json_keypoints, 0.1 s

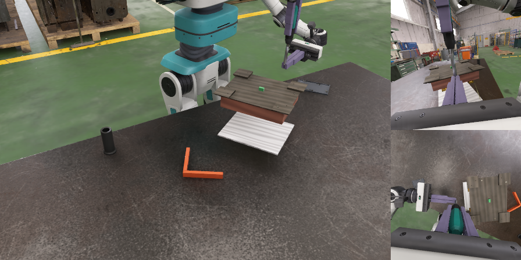R 452 -1 353, 2 0 -100, 0 -100 0, 27. L 451 9 212, 0 -99 -14, -100 0 0, 1. Base. Camera 1045 -1125 802, -56 58 -59, 72 69 0
{"right": {"points": [449.5, -0.5, 472.5, 452.3, 22.4, 352.4, 452.2, -24.4, 352.6]}, "left": {"points": [451.1, 128.3, 228.2, 440.2, 9.5, 211.9, 461.0, 9.4, 211.9]}, "base": [0.0, 0.0, 0.000]}

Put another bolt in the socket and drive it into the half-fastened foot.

{"right": {"points": [448.4, 0.3, 474.5, 451.6, 9.7, 354.5, 451.5, -10.3, 354.6]}, "left": {"points": [450.6, 128.4, 227.5, 440.2, 9.4, 211.8, 460.2, 9.4, 211.7]}}
